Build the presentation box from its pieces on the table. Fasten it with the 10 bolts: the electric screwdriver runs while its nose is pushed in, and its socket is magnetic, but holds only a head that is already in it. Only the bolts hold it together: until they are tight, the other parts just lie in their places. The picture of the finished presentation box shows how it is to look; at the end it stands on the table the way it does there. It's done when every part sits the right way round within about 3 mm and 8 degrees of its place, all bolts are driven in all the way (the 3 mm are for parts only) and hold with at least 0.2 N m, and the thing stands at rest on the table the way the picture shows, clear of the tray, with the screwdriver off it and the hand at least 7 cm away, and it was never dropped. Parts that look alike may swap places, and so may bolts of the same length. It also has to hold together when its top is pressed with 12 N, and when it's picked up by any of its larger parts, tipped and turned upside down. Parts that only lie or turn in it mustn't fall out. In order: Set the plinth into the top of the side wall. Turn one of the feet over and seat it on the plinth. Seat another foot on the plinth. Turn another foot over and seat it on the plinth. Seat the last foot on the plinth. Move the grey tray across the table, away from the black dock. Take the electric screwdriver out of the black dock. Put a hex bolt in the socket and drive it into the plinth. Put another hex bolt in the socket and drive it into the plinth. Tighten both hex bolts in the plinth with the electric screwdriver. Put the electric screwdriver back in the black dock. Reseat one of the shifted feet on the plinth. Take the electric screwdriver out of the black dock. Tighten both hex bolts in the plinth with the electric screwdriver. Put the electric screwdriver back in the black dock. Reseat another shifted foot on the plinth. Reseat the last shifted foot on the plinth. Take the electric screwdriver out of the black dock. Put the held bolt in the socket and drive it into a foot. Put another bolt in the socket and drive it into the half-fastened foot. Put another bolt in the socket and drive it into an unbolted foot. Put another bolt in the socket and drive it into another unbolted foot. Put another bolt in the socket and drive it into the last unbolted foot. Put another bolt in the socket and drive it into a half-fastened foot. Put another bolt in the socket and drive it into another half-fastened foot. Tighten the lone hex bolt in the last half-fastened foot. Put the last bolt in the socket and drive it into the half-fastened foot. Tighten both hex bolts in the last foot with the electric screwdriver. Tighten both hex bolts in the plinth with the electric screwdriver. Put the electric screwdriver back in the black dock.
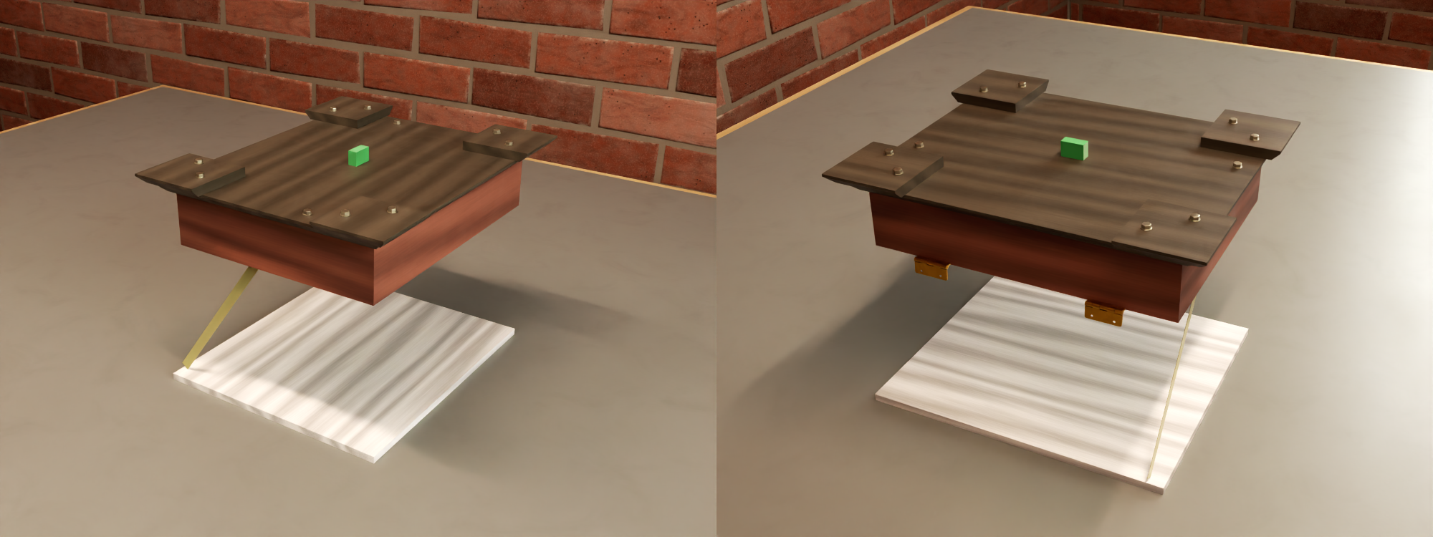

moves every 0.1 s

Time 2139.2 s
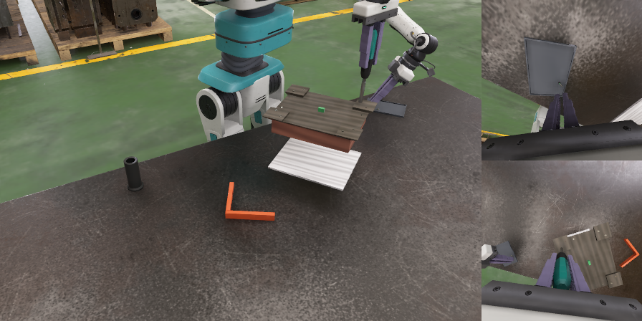C537 R589625527503600497416501445027e514565516 L624694601450586505489499401008e626617663

R500501500499533500500
R499501501499533500500
R499501500500533500500
R499500500500533501500
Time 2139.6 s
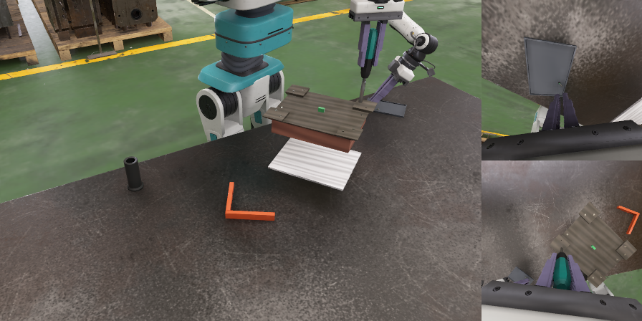C537 R589625527501600496400501493027e515564517 L624694601450586505489499401008e626617663

R499500500500534501500
R499500500500534500500
R500500499500533500500
R500500499500533501500
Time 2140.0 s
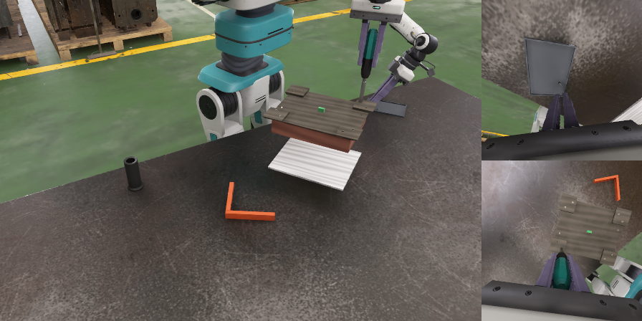C537 R589625527499600496410501543027e516563518 L624694601450586505489499401008e626617663

R501500500500533501500
R500500501500532500500
R500500501500521500500
hold
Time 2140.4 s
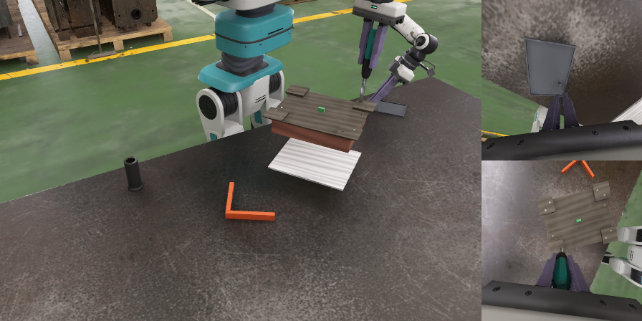C537 R589625527497600497437500577027e517563519 L624694601450586505489499401008e626617663

R500500500
hold
hold
hold
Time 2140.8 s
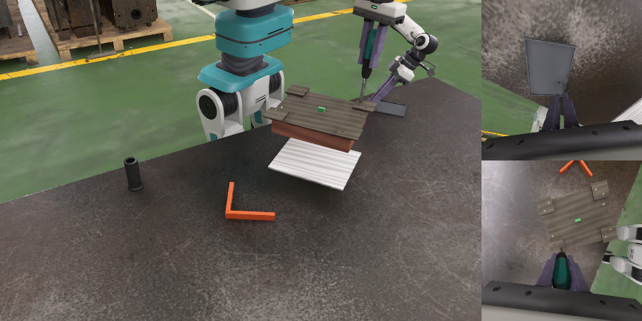C537 R589625527497600497437500578027e517563519 L624694601450586505489499401008e626617663

R500499500
R500497500
R500496500500497500500
R500494500500492500500
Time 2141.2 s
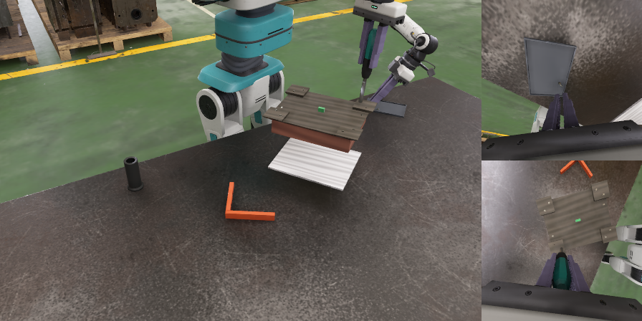C537 R589625527497600498436500577027e517563519 L624694601450586505489499401008e626617663

R500494500500479500500
R500497500501465501500
R500500500502457501500
R500500500502453501500
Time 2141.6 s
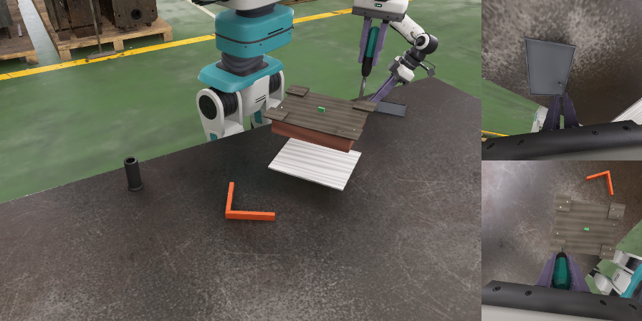C537 R589623527497600498408498539027e517563519 L624694601450586505489499401008e626617663

R499500500502451501500
R500499501502451501500
R500499500502451501500
R500499501502451501500
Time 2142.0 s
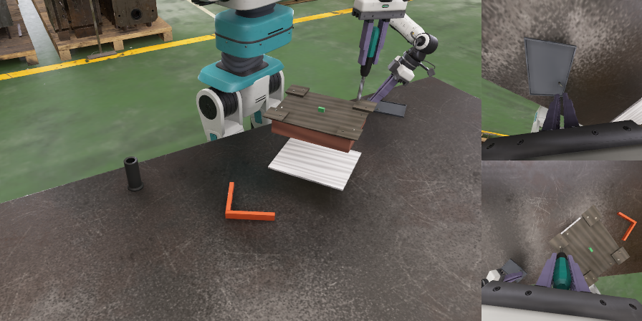C537 R589623527496600498406496465027e517565519 L624694601450586505489499401008e626617663

R499499501502451501500
R499500501502451501500
R500499500502451500500e499500500
R501499500502451500500
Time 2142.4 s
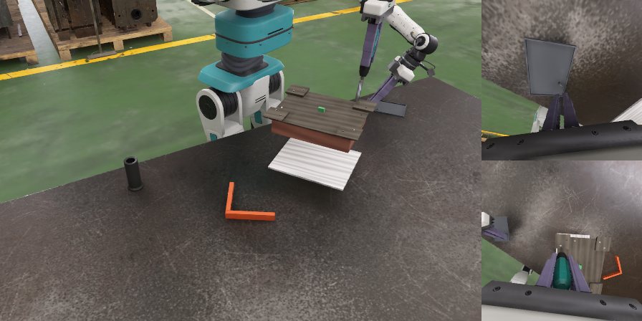C537 R588624527496600499456497410027e517566518 L624694601450586505489499401008e626618663

R500499500502451501500
R500499500502451501500
R500499500502451501500
R500499501502450501500
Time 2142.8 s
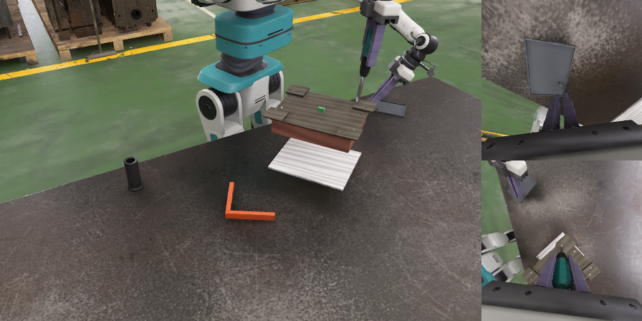C537 R589624527496600499529500404027e518568518 L624694601450586505489499401008e626618663

R500499502503450500500
R500500501503451500500
R500500500502451501500
R500499500502451501500
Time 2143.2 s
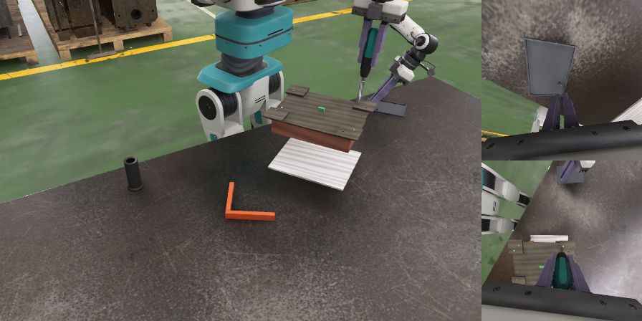C537 R589624527496600500587503451027e518570518 L624694601450586505489499401008e626618663

R500499500502451500500
R499499500502451500500
R499499500502451500500
R500499500502450500500
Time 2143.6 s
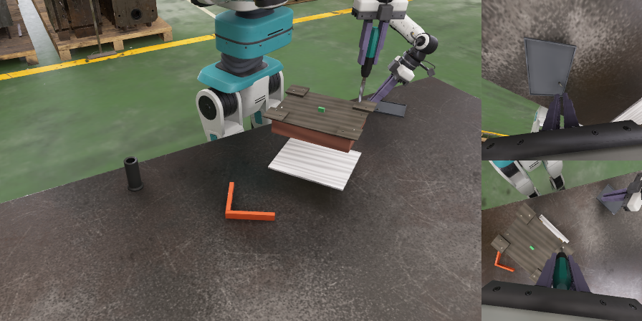C537 R589624527496600500597504524027e518571518 L624694601450586505489499401008e626618663

R500500500502450500500
R500500500502451500500
R501499500502452500500
R501499500502454500500
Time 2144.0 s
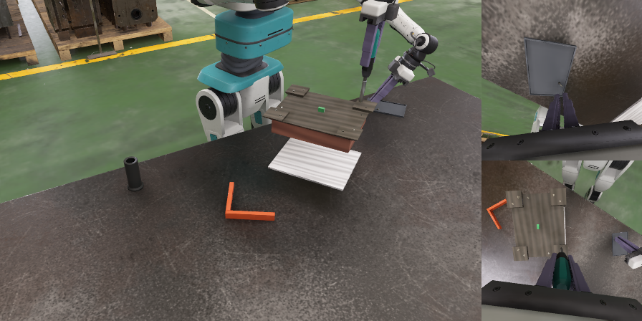C537 R589624528496600501555502584027e519572518 L624694601450586505489499401008e626618663

R500499500501465500500
R500499500501478500500
R500499500500489500500
R499499501500496500500
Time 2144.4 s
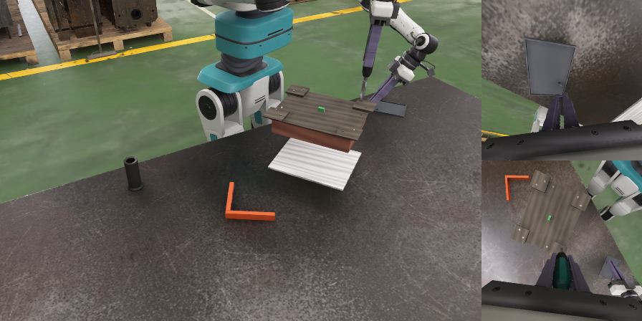C537 R589624528496600501520500598027e519572518 L624694601450586505489499401008e626618663

R499499501
hold
R500500500
hold
